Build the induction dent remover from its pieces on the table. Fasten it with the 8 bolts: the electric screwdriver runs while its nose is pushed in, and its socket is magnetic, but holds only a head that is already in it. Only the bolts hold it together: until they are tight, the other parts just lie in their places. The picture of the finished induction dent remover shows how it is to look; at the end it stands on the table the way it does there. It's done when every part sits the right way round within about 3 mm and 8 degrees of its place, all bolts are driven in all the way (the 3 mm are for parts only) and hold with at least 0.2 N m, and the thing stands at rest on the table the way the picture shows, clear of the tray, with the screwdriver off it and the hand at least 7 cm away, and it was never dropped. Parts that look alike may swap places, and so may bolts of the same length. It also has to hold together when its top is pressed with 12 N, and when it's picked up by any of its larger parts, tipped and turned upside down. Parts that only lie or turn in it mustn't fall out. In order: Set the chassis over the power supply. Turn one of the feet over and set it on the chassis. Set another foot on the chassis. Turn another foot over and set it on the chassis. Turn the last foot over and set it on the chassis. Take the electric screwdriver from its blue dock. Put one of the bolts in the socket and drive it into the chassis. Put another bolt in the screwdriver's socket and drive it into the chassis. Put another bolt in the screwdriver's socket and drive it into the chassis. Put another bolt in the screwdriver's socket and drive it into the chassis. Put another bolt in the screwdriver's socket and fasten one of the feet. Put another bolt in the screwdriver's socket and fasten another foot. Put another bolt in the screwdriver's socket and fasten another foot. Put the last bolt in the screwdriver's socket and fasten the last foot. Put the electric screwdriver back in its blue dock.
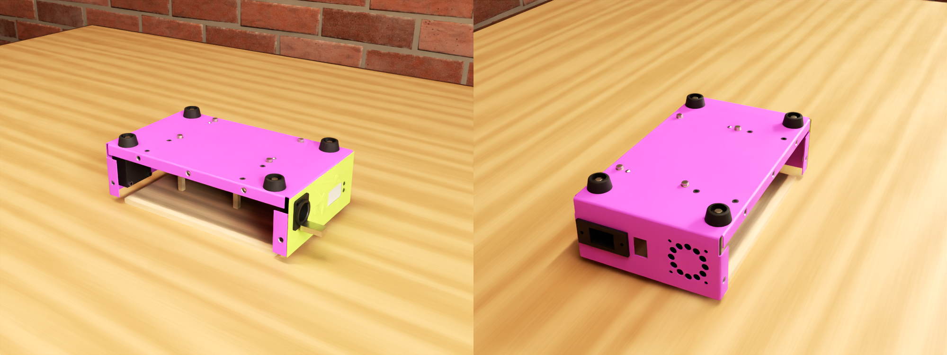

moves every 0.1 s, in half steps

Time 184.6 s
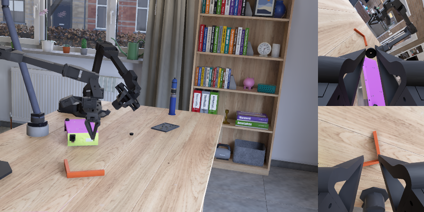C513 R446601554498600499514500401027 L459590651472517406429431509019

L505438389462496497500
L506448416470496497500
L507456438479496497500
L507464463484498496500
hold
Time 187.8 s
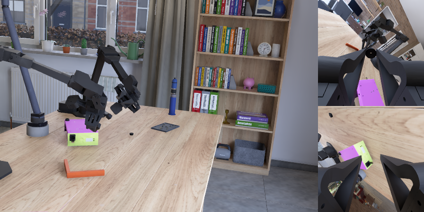C513 R442602597486575564486563423034 L460585634474501403428434519019

R520438629576540533500
R529432614575542535500
R539428598573544535500
R549426581571546538500
R557430564567546537500
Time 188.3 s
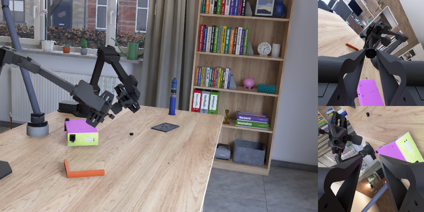C513 R448591618495533594453583469032 L460585634474501403428434519019

R561436553561546536500
R560444543553540532500
R557448539546536528500
R546454536536526520500
R533464533523516511500
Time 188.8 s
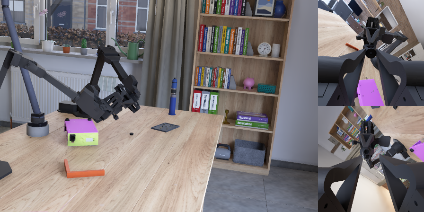C513 R459582627518501598433573511032 L460585634474501403428434519019

R522472530
R514474523
R511476518
hold
hold
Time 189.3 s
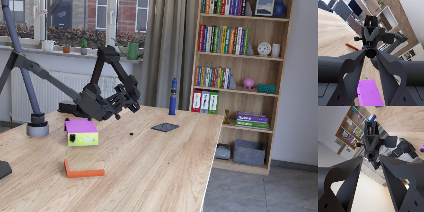C513 R461582631521498598431571516032 L460585634474501403428434519019

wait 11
R502476508
R501476512
R503476520
R502476524
R504476526
